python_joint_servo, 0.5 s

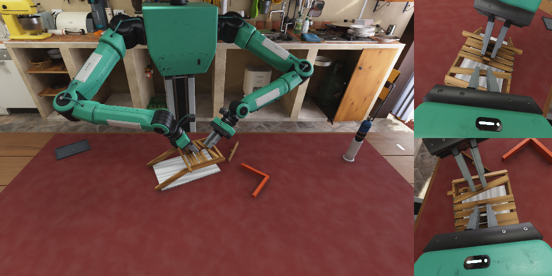R joints 51 37 -75 107 -100 60 -41, 477 -29 99, -10 57 -81, 98 17 0, 17. L joints 54 48 -94 118 -142 23 18, 462 36 100, 29 -75 -59, -93 -36 0, 17. Torso joints 693. Base. Camera 1194 -165 700, -77 21 -60, 25 97 1
right.servo_j([0.888, 0.654, -1.316, 1.865, -1.744, 1.047, -0.707])
right.gripper.move(0.017)
left.servo_j([0.948, 0.837, -1.645, 2.067, -2.475, 0.408, 0.321])
left.gripper.move(0.017)
torso.move(0.693)
base.move(0.000, 0.000, 0.000)

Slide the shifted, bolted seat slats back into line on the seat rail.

right.servo_j([0.887, 0.649, -1.317, 1.862, -1.750, 1.044, -0.699])
right.gripper.move(0.009)
left.servo_j([0.954, 0.829, -1.661, 2.056, -2.465, 0.419, 0.313])
left.gripper.move(0.000)
